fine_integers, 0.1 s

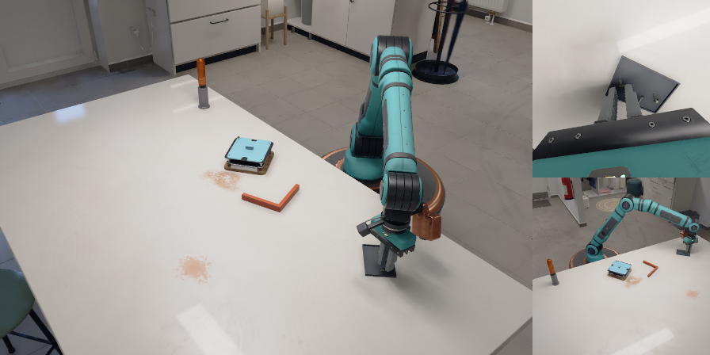R 406 811 788, 2 0 -100, 29 -96 0, 15. Base. Camera 948 1628 1691, -22 -79 -57, -96 27 0
40589,81149,78811,-31058,-4595,-292,1458,0,0,0

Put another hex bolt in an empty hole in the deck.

40492,81014,78244,-30938,-4854,-1132,1458,3,-13,-1
